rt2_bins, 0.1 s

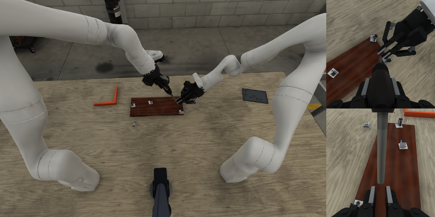R 441 -132 77, -13 75 -65, 99 17 -1, 13. L 423 -31 228, 8 -45 -89, -56 -76 33, 28. Camera -90 -4 813, 55 -3 -84, -5 -100 0

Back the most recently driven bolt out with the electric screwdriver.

0 128 128 128 128 128 128 216 128 127 127 128 128 128 254
